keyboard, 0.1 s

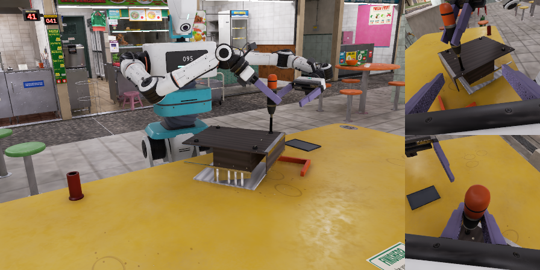R 264 230 1190, 74 68 -3, -4 1 -100, 34. L 341 261 1315, -76 36 -54, -58 0 81, 128. Base. Camera 500, -1 29 96, 100 4 0

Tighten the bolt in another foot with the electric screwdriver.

R> r2 w1 x34
